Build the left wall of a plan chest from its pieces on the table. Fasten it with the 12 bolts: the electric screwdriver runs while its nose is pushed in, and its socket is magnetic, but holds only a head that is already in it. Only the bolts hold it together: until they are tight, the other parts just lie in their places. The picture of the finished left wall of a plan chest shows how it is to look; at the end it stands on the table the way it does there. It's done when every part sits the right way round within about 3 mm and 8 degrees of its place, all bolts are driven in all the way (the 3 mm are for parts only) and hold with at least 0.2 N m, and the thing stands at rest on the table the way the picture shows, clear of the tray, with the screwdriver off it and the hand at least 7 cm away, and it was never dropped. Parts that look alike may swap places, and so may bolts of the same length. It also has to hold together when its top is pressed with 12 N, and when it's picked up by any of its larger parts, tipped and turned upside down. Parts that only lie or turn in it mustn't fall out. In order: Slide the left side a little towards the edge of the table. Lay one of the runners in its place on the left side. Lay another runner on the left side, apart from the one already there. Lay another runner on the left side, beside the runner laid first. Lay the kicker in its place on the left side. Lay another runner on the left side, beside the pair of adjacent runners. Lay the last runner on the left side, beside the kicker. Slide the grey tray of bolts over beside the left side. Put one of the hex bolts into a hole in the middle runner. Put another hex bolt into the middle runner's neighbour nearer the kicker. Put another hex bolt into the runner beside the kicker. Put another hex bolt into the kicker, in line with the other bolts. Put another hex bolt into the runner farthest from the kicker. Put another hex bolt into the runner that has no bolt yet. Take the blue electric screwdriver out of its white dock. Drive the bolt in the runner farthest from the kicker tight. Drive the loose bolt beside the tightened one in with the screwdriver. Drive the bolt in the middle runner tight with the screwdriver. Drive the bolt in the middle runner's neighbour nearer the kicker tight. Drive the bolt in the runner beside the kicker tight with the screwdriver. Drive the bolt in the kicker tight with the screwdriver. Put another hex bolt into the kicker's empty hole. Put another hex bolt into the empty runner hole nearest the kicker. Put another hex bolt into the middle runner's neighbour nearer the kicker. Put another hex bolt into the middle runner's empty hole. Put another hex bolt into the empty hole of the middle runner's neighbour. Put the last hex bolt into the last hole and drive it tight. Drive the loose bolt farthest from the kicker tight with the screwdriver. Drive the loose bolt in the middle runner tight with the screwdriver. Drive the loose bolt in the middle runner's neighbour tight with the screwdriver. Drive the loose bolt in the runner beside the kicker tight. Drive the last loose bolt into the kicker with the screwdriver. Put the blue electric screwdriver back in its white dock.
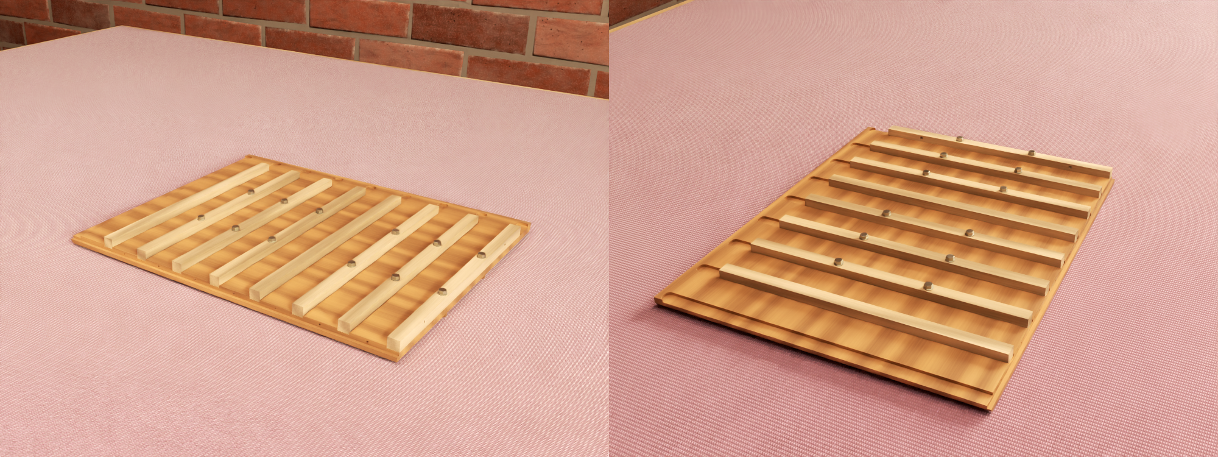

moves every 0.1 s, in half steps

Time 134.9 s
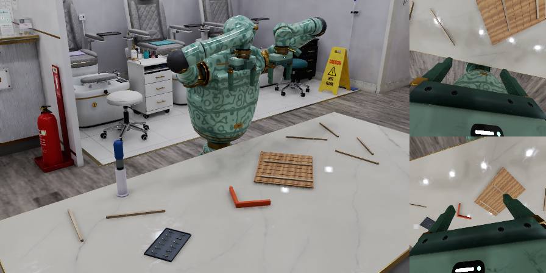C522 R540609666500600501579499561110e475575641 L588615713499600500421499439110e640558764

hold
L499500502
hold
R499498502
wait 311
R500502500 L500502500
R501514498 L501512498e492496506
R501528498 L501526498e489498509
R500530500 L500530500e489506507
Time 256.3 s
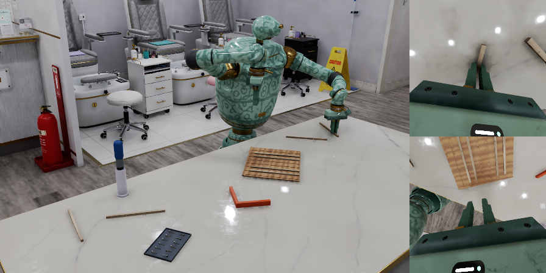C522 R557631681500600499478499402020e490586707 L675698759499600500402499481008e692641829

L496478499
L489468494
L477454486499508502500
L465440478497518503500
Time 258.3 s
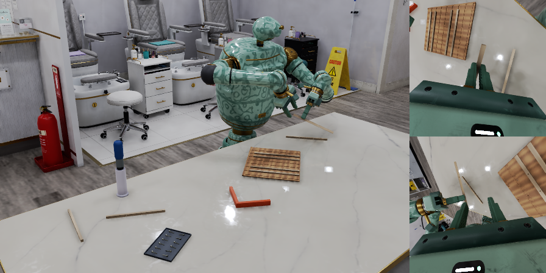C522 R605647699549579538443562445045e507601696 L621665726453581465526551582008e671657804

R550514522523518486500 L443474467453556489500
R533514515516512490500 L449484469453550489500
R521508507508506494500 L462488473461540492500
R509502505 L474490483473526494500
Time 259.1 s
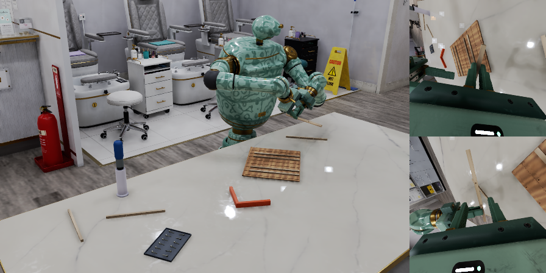C522 R612650702556572542443570456045e511607695 L610661719444571457556570543008e659662800

hold
hold
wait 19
R503504503500500500491
R510514509
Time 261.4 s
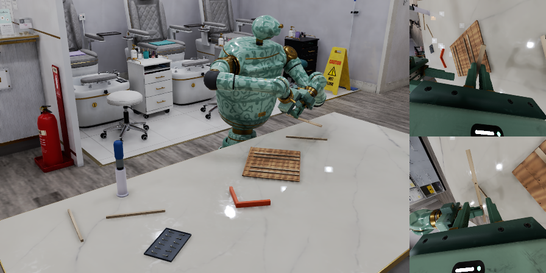C522 R612651703556572542443570456036e511607695 L610661719444571457556570544008e659662800

R518524516502500501488
R524534524
R525536527
R522530524
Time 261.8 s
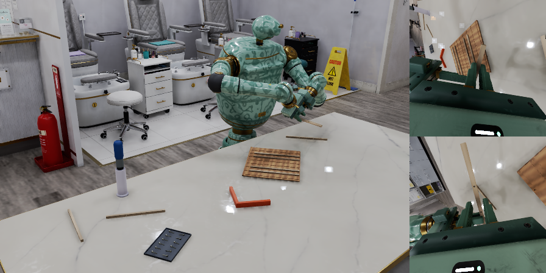C522 R617658707555571543443570457024e515610694 L610661719444571457556570544008e659662800

R516520516
R508510509
R501502503498500499503
hold
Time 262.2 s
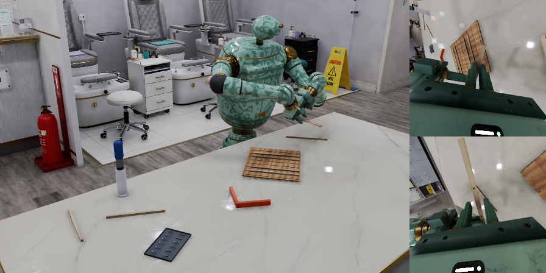C522 R619660709556572542443570456027e517611694 L610661719444571457556570544008e659662800

R500498500500500500495
R500500500500500500473
hold
hold
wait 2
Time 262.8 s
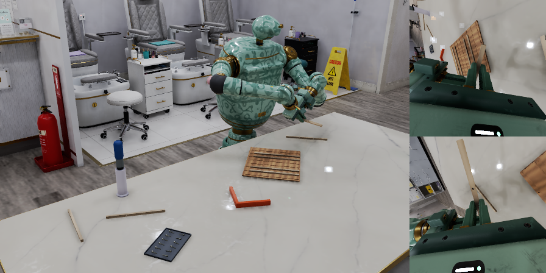C522 R619660709555572542444570456008e517611694 L610661719444571458556570544008e659662800

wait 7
L497498501498500499500
L497500501498500499522
hold
L500498500500500500500
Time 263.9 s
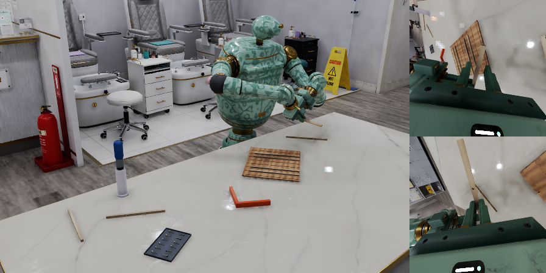C522 R619660709556572542443570456008e517611694 L610661719444571457557570543030e659662800

L500498500
L503496503
L506492506
L515482511
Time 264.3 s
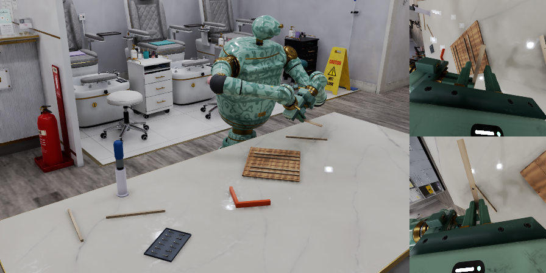C522 R619660709556572542443570456008e517611694 L611660720444571457556570543030e660662800

L522472517
R494502494505506506500 L528464525e529486507
R481510479513520519500 L535454530
R470516463519536533500 L538460531503500499500
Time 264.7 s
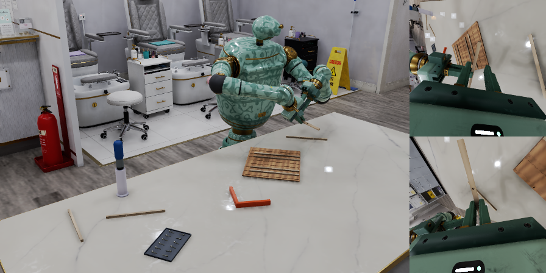C522 R616662706553574541433566467008e517611694 L618652725444571457556570543030e666658802

R461520452524548543500e496474501 L536474532504500495500
R457524444525556548500 L545486537507502490500
R457526443524560550500 L563486547511502487500
R457526443522562549500 L576482558514500483500e558450541
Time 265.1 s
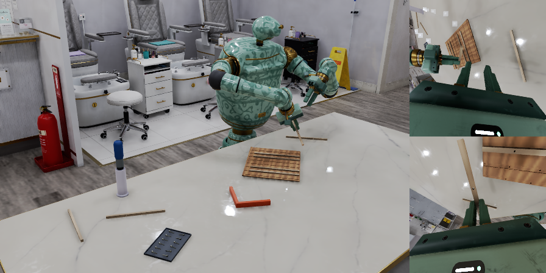C522 R607667693542583536409540513008e516606694 L630648735451578462562563547030e677651807

R457526444519562546500 L583482564514500483500
R456526446516564543500 L582482566516500484500
R458528447513566544500 L580480565516500482500
R458528447511568543500 L578478564514502481500
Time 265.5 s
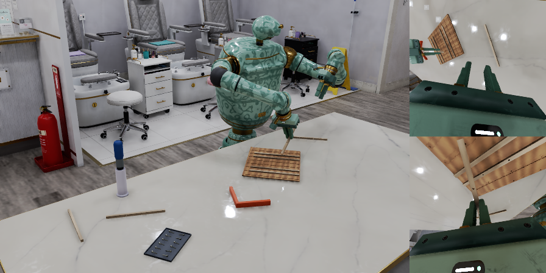C522 R598673681529591529420506560008e518604694 L647644748462587470569549553030e689639819

R457526449510568541500 L578480564514502481500
R456524446507570538500 L580480567516500482500e531446556
R457524444505570537500 L576482572516500482500
R457526444503572537500 L576484572516500482500
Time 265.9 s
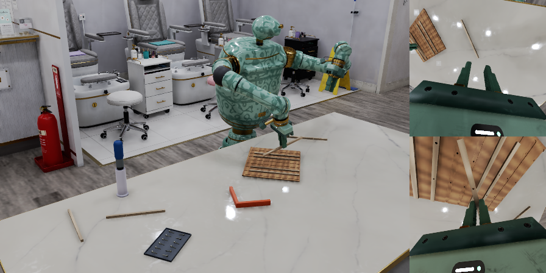C522 R588679669515596523464484592008e521602694 L664640763474594480575533557030e696627832

R458526447500572534500 L580482567516500482500
R459530449497568530500e518516497 L583480564514500481500e512440562
R462540454495560528500 L580480565514500481500e509434566
R472544468496544520500 L580478567514500481500e503434564
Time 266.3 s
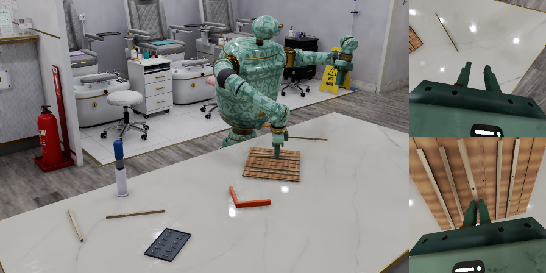C522 R580687659503599517515483597008e526606694 L682636778487599490578517560030e699615846

R488540484497524510500 L578476564514500483500e497438558
R497530495 L571478560513500485500e493448548
R499518502 L561484553512500487500e492462537
L546492540510500488500
